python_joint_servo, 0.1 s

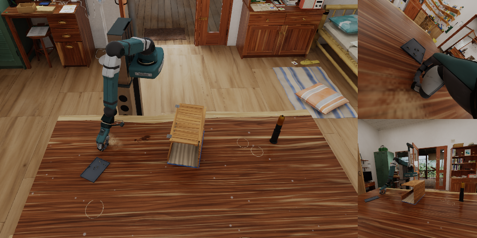R joints 107 61 103 -28 3, -93 -571 1, -1 -14 -99, -33 -94 13, 0, tips 18 39 106, 20 52 108, 7 44 69. Torso joints 666. Base. Camera 490 -1580 1282, -10 72 -69, 99 14 1
arm.servo_j([1.862, 1.064, 1.790, -0.488, 0.054])
arm.gripper.move(0.000)
arm.move_thumb(0.018, 0.039, 0.106)
arm.move_index(0.020, 0.052, 0.108)
arm.move_middle(0.007, 0.044, 0.069)
torso.move(0.666)
base.move(0.000, 0.000, 0.000)

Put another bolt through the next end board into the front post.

arm.servo_j([1.861, 1.048, 1.799, -0.481, 0.054])
arm.move_thumb(0.017, 0.041, 0.106)
arm.move_index(0.020, 0.050, 0.107)
arm.move_middle(0.007, 0.044, 0.071)
